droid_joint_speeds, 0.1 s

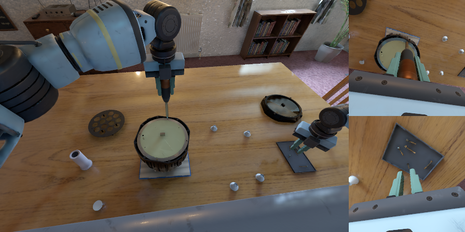R joints 93 81 -103 89 89 -62 58, 388 -558 67, -1 1 -100, -76 -66 0, 16. L joints 113 1 -86 63 92 -96 62, 543 -29 304, 1 0 -100, 0 -100 0, 30. Torso joints 470. Base. Camera 148 -10 626, 65 -8 -75, -12 -99 0

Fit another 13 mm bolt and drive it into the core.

[0.00, 0.00, 0.00, -0.02, 0.01, 0.01, -0.02, 0.85, 0.00, 0.00, 0.00, 0.00, 0.00, 0.00, 0.00, 1.00, 0.000, 0.000, 0.000, 0.00]
